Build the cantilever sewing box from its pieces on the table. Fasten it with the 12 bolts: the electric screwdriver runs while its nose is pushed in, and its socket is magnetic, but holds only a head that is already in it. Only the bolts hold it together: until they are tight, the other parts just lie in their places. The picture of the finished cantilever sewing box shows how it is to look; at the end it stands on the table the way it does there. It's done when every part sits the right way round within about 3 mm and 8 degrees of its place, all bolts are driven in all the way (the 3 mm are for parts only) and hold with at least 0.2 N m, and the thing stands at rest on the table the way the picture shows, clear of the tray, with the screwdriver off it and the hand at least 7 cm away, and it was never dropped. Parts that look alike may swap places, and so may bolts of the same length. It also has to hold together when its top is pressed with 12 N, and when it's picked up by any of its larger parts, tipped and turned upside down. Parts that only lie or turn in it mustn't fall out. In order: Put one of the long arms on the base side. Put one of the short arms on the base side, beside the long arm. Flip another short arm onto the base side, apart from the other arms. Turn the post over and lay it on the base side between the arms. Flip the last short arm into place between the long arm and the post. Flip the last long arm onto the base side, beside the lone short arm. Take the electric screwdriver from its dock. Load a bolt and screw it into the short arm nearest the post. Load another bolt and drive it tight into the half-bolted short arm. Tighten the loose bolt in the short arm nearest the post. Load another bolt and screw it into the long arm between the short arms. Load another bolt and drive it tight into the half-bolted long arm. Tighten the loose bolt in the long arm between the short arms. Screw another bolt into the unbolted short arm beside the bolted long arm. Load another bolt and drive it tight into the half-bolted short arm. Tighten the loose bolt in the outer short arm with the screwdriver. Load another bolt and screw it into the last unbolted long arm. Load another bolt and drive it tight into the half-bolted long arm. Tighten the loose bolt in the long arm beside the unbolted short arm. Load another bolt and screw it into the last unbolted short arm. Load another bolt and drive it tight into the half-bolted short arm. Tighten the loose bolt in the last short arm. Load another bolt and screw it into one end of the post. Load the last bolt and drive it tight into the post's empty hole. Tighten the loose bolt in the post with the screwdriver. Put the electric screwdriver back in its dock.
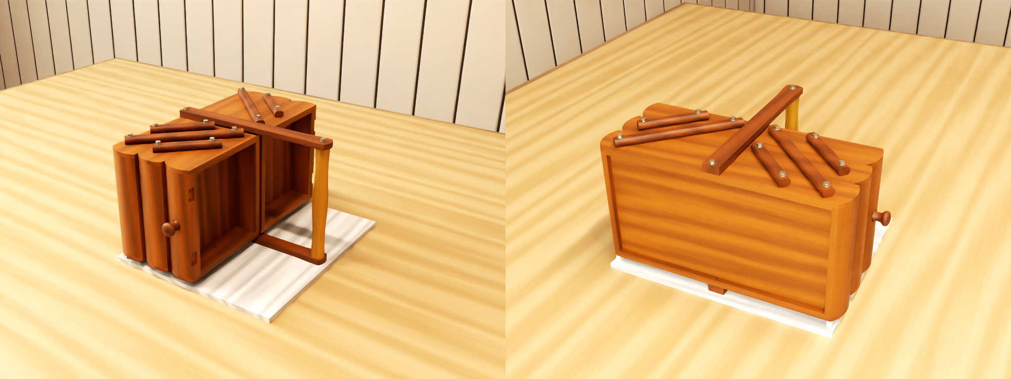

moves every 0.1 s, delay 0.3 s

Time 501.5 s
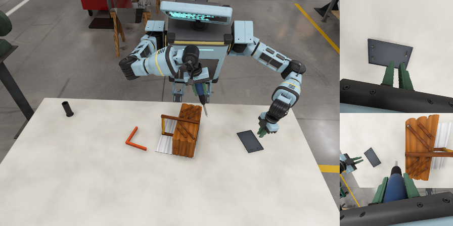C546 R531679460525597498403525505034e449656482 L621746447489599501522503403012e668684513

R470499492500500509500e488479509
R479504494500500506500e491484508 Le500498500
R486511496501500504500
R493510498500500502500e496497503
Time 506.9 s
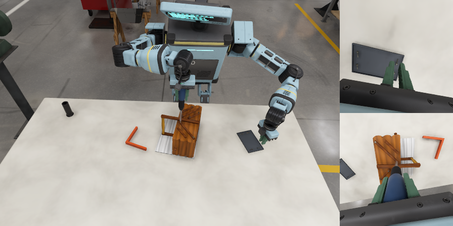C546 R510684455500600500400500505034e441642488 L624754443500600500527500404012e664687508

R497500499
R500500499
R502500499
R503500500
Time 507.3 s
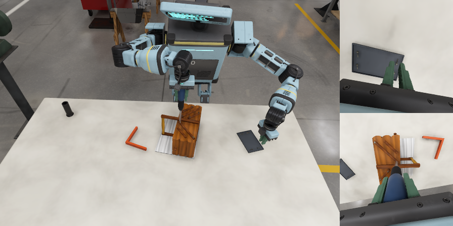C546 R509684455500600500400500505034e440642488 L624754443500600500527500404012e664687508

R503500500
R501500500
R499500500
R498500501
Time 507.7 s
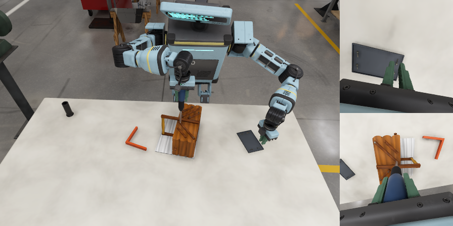C546 R510685455500600500400500505034e441643487 L624754443500600500527500404012e664687508

hold
hold
hold
Re506535491
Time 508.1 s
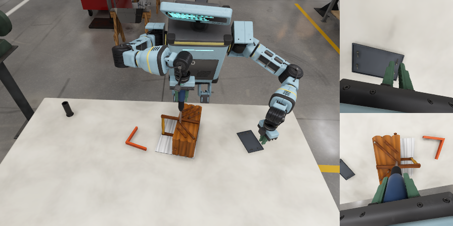C546 R509685455500600500400500505034e441643487 L624754443500600500527500404012e664687508

hold
hold
hold
hold
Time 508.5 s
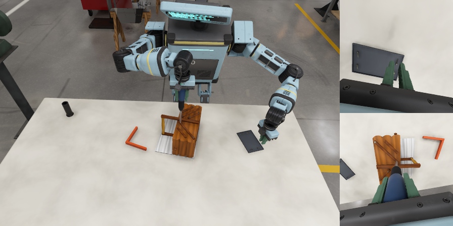C546 R510685455500600500400500505034e441648486 L624753443500600500527500404012e664687508

hold
hold
R500500500
hold
R500500500
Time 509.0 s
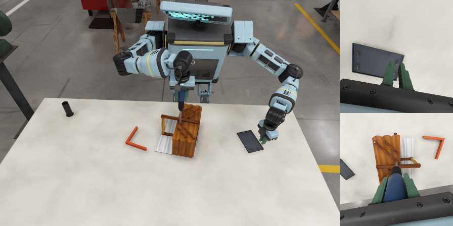C546 R510685455500600500400500505034e442652485 L624754443500600500527500404012e664687508

R500500500
R500501500
hold
R500500500
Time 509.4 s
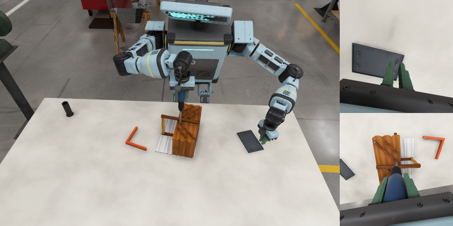C546 R510685455500600500400500505034e442652485 L624754443500600500527500404012e664687508

R499500499
hold
R499501499
R501501500
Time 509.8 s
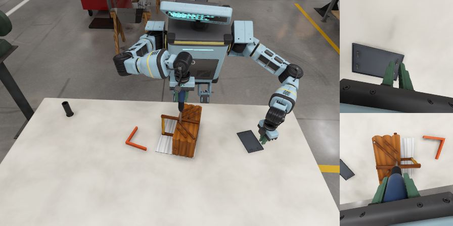C546 R510686455500600500400500505034e442652485 L624754443500600500527500404012e664687508

R502500501
R502500502
R502500502
R500500500
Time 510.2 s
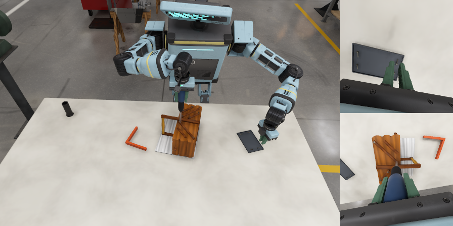C546 R510686455500600500400500505034e442653485 L624754443500600500527500404012e664686508

R499500499
R498500499
R498499499
R499499500
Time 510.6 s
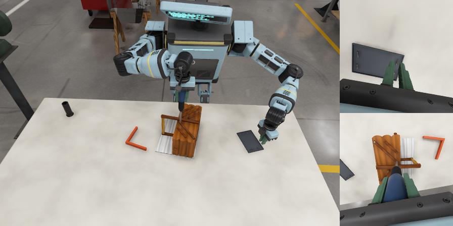C546 R510686455500600500400500505034e442652485 L624754443500600500527500404012e664687508

R501500500
hold
hold
hold
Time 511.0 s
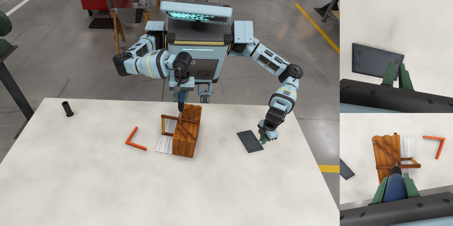C546 R509686455501600500400501505034e441653485 L624754443500600500527500404012e664687508

hold
Re511537493
hold
R500501500
hold
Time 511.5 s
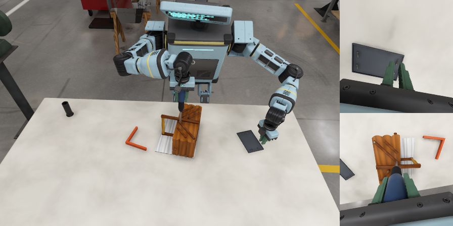C546 R509686455500600500400500505034e442653485 L624754443500600500527500404012e664687508

hold
hold
hold
hold
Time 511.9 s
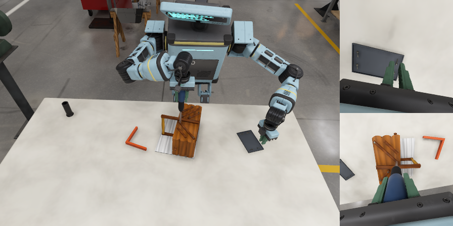C546 R510686455500600500400500505034e445662483 L624753443500600500527500404012e664687508

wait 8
L499502499
R500502500500500500500e498498501 L497508497
R500503501 L495513496
R500504500e496495502 L495514497
R500504500e495493502 L497513498
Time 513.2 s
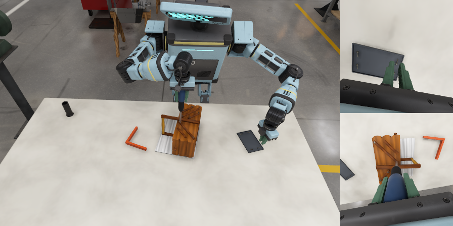C546 R510686455500600500400500505034e445662483 L624754442500600500527500404012e664687508

R500503500 L498511499
Re496495501 L499511499
Re496492502 L500509499
L500507500
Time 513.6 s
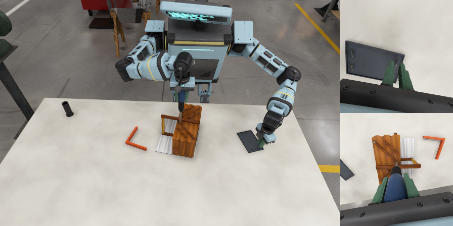C546 R510686455500600500400500505034e444659484 L622759441500600500527500404012e661689506

Re497494502 L499502502
Re496493502 L498502505
R500503500e497492502 L499500505
L499500504
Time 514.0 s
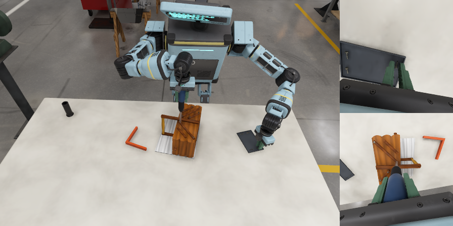C546 R510686455500600500400500505034e443656484 L622763441500600500527500404012e660691506

Re497494502 L500500501
L502500499
Re497493502 L506499498
L507500499
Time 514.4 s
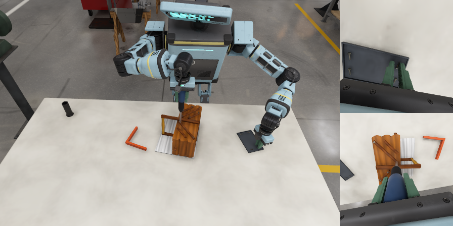C546 R510687455500600500400500505034e442653485 L622763443500600500527500404012e661691507

L505502500
R499503500 L501503500
R499504499 L500503500
hold
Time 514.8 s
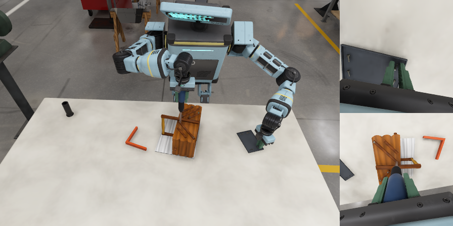C546 R510687455500600500400500505034e441650486 L623764443500600500527500404012e662691508

hold
R500503500
hold
hold
